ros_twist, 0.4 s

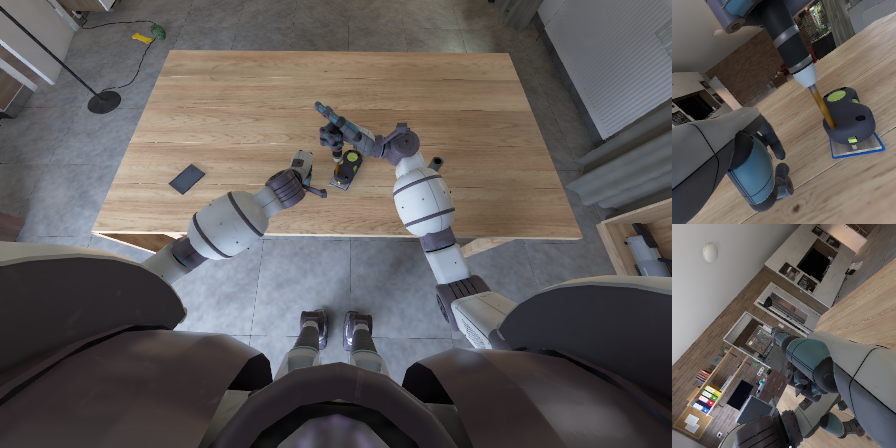R 527 84 1007, -57 82 4, 82 57 2, 0, tips 86 116 98, 32 46 78, 7 44 72. L 573 132 796, 25 0 -97, -97 0 -25, 0, tips 24 -44 133, 27 -73 135, 9 -54 93. Base. Camera 110 3 1502, 36 2 -93, 6 -100 0

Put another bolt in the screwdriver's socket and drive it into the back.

right_twist: {linear: {x: 0.000, y: -0.001, z: -0.005}, angular: {x: 0.00, y: 0.00, z: 0.00}}
right_gripper: {position: 0.000}
right_thumb: {thumb_x: 0.000, thumb_y: 0.000, thumb_z: 0.000}
right_index: {index_x: 0.000, index_y: 0.000, index_z: 0.000}
right_middle: {middle_x: 0.000, middle_y: 0.000, middle_z: 0.000}
left_twist: {linear: {x: 0.000, y: 0.000, z: 0.000}, angular: {x: 0.00, y: 0.00, z: 0.00}}
left_gripper: {position: 0.000}
left_thumb: {thumb_x: 0.000, thumb_y: 0.000, thumb_z: 0.000}
left_index: {index_x: 0.000, index_y: 0.000, index_z: 0.000}
left_middle: {middle_x: 0.000, middle_y: 0.000, middle_z: 0.000}
cmd_vel: {linear: {x: 0.000, y: 0.000}, angular: {z: 0.000}}
